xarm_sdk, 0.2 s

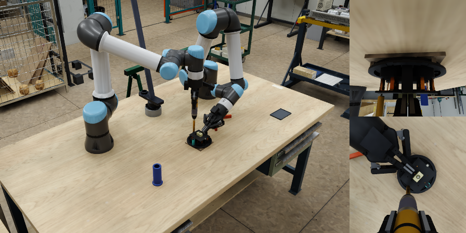R 358 -22 220, 0 1 -100, 64 -76 -1, 30. L 404 23 71, -2 -85 -53, 100 -2 0, 1. Camera 1393 -1133 1067, -62 59 -52, 69 73 0
right.set_servo_cartesian([358.1, -21.9, 220.5, -179.7, -0.2, 40.2])
right.set_gripper_position(300)
left.set_servo_cartesian([404.2, 22.7, 70.7, -179.6, 58.3, 89.1])
left.set_gripper_position(11)

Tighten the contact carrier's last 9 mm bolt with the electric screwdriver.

right.set_servo_cartesian([358.4, -20.4, 219.5, -180.0, 0.1, 40.1])
right.set_gripper_position(2)
left.set_servo_cartesian([404.2, 22.6, 68.7, -179.6, 57.9, 89.2])
left.set_gripper_position(26)
